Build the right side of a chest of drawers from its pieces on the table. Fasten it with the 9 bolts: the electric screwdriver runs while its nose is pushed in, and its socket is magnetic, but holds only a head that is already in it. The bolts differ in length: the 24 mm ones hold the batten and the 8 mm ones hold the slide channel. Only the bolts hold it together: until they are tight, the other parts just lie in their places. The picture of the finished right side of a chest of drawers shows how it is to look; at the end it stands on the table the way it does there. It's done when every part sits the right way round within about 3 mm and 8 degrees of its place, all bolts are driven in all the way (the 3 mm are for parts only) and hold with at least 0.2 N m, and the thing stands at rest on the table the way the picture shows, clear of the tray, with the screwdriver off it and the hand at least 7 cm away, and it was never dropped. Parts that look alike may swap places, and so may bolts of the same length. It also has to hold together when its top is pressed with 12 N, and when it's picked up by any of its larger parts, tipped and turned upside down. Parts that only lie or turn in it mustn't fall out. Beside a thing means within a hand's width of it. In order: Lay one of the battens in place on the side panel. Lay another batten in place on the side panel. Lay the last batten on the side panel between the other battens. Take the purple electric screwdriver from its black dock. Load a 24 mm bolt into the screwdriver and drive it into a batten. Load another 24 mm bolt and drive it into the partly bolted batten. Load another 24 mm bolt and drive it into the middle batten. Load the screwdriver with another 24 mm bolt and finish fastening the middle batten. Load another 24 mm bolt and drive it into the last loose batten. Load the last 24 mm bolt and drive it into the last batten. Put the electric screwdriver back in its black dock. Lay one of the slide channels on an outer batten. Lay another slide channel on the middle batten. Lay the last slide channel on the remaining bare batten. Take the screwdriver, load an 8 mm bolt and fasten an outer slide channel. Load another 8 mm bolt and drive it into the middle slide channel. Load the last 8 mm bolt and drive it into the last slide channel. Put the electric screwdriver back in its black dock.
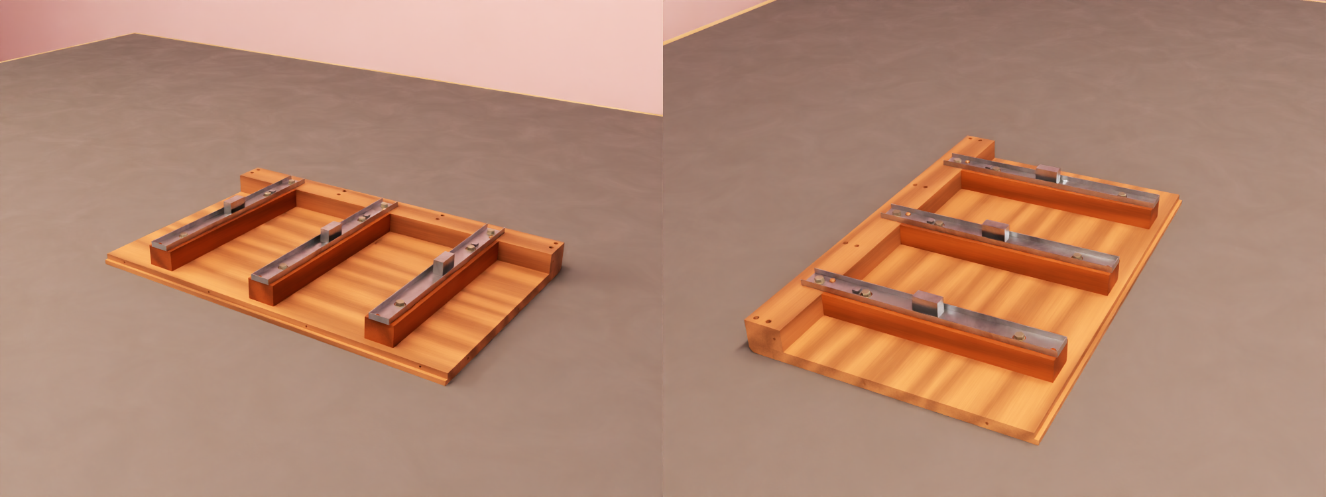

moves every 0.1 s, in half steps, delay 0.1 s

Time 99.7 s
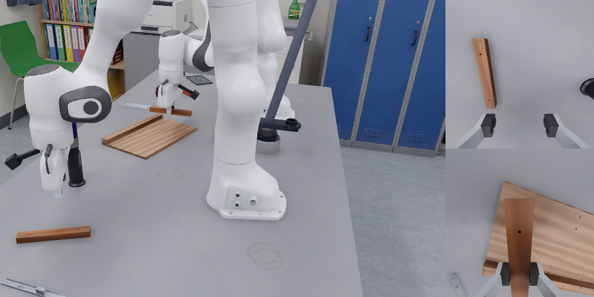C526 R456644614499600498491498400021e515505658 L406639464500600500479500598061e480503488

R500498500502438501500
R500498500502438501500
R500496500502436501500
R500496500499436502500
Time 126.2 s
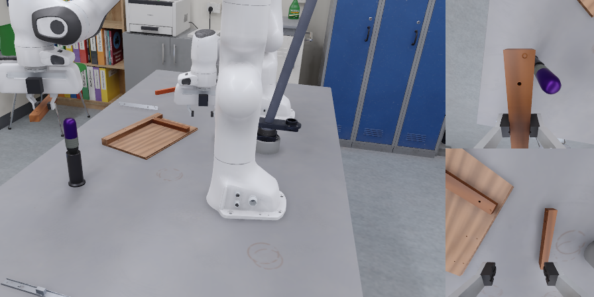C526 R487638591500600500600500506060e528501654 L387602504501600498600499503022e493499495

L519504595502562499500
L525506594500562500500
L529504596500562500500
L533506595502562499500
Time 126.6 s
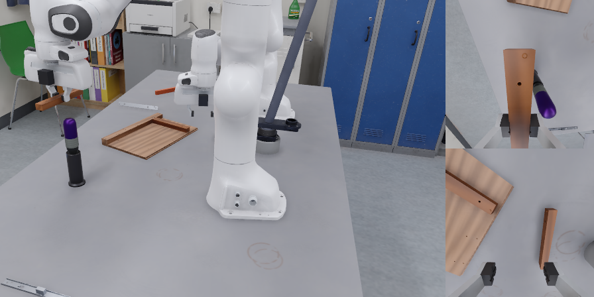C526 R487638591500600500600500506060e528501654 L391603525500600499590499457022e494499498

L538510586502562499500
L544514579502562501500
L549516576500562500500
L553522571500562500500
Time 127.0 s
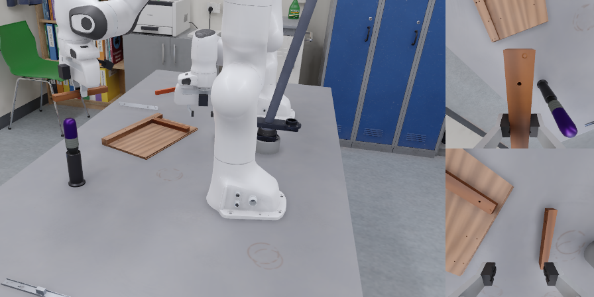C526 R487638591500600500600500506060e528501654 L400606543500600499561499420022e496498501

L554532567501562498500
L555542561502560499500
L554552557502560499500
L552558552502558501500
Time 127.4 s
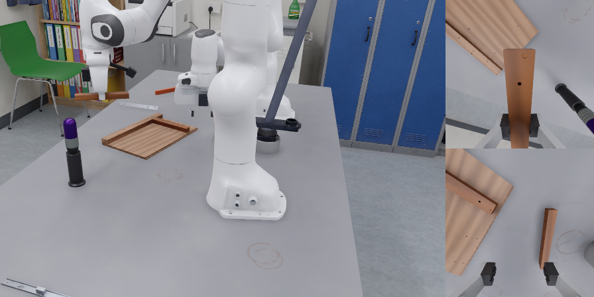C526 R487638591500600500600500506060e528501654 L411613557500600500519500402022e497499504

L551568548500556500500
L549572541500554500500
L551578533500552500500
L544576527502546501500
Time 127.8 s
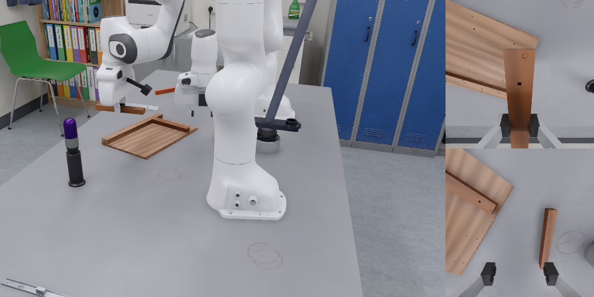C526 R487638591500600500600500506060e528501654 L422628566500600499476499403022e491501509

L538574521502536501500
L528568518502528501500
L520562510500518500500
L513554506500510500500
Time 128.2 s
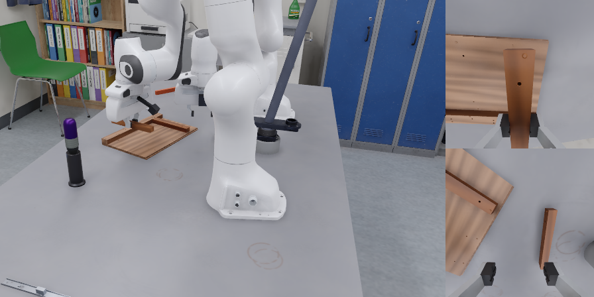C526 R487638591500600500600500506060e528501654 L429643571500600500452500412022e482505514

L507544504
L504534501502502501500
L502522501
L500512500500500500500
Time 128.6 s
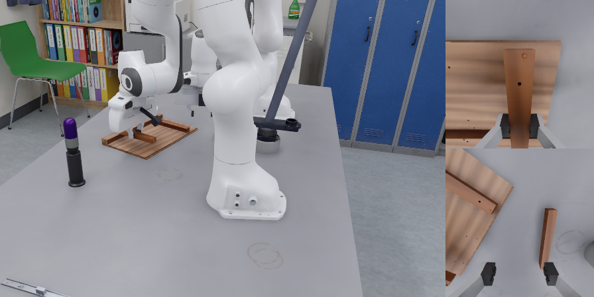C526 R487638591500600500600500506060e528501654 L431651571500600500449500414022e475510518

L500504500
hold
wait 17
L500502500
L502506499
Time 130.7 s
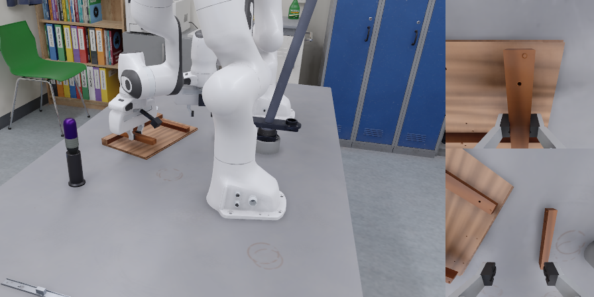C526 R487638591500600500600500506060e528501654 L431652571500600500449500414022e473511519

L502512499502500501500
L502516501501500502500
L502518501
L502518501
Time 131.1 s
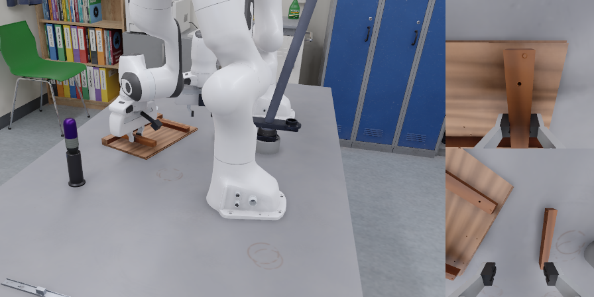C526 R487638591500600500600500506060e528501654 L431655571500600500449500414022e472512520

L498514499
L499510502
L500508500
L500506500
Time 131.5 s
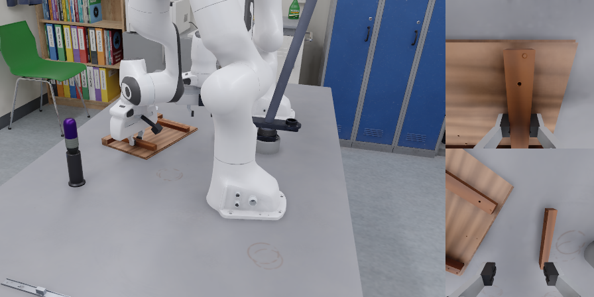C526 R487638591500600500600500506060e528501654 L431658571499600500449500414022e470514522

L498506499
hold
L501504498
L501504498
